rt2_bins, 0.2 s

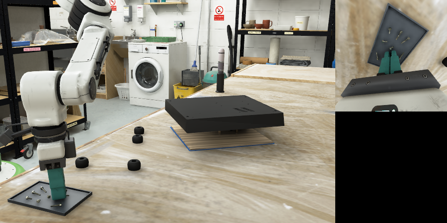R 737 -328 17, 4 3 -100, -67 74 0, 6. Base. Camera 1252 -825 375, -44 86 -26, 89 45 0

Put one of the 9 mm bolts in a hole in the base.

0 128 128 139 128 128 128 254 128 128 128
